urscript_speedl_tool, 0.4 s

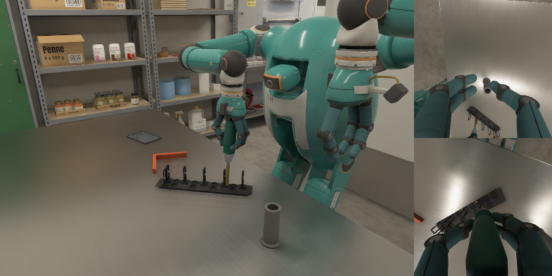R 59 340 834, -4 100 2, 78 5 -62, 26, tips 0 -22 144, 12 21 146, -12 21 146. L 236 218 494, 0 100 0, -85 0 -52, 22, tips 0 20 145, 12 -19 147, -12 -18 146. Base. Camera 1259, -1 36 93, 100 2 0

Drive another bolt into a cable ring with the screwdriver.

speedl(in_tool([0.000, -0.005, 0.005, -0.02, 0.00, 0.00]), a=5) # right
rq_move(232) # right
set_thumb([0.000, 0.000, 0.000]) # right
set_index([0.000, 0.000, 0.000]) # right
set_middle([0.000, 0.000, 0.000]) # right
speedl(in_tool([0.000, 0.000, 0.000, 0.00, 0.00, 0.00]), a=5) # left
rq_move(211) # left
set_thumb([0.000, 0.000, 0.000]) # left
set_index([0.000, 0.000, 0.000]) # left
set_middle([0.000, 0.000, 0.000]) # left
set_base([0.000, 0.000, 0.000])
